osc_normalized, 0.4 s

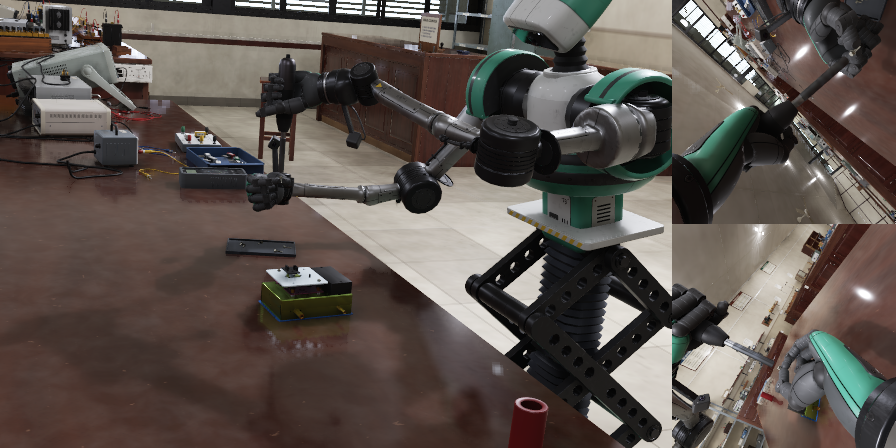R 588 -148 179, -21 95 24, 98 22 0, 0, tips 18 40 106, 19 53 107, 7 44 64, -10 43 57, -22 41 52. L 654 -160 332, 99 -8 -10, 10 97 21, 0, tips 36 -63 103, 20 -36 70, 5 -35 70, -9 -30 67, -21 -29 66. Base. Camera 1105 1400 540, -37 -89 -26, -93 36 8

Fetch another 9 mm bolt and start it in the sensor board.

[0.000, 0.001, 0.019, 0.001, 0.001, 0.050, 1.00, 0.000, 0.000, 0.000, 0.000, 0.000, 0.000, 0.000, 0.000, 0.000, 0.000, 0.000, 0.000, 0.000, 0.000, 0.000, 0.000, 0.000, 0.000, 0.000, 0.000, 0.000, 1.00, 0.000, 0.000, 0.000, 0.000, 0.000, 0.000, 0.000, 0.000, 0.000, 0.000, 0.000, 0.000, 0.000, 0.000, 0.000, 0.000, 0.000, 0.000]
